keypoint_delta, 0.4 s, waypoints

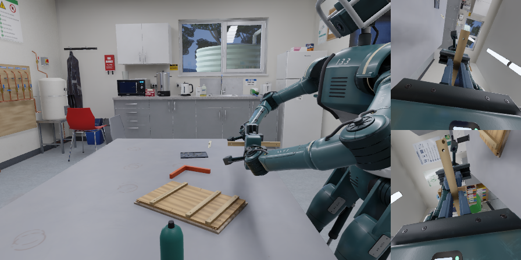R 223 232 923, -6 0 -100, 0 100 0, 15. L 192 231 903, 7 0 100, 0 -100 0, 15. Base. Camera 404, 0 19 98, 100 1 0

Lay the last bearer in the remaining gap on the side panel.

R500500500500475500500525500 L500500500500514499500484500 B500500500
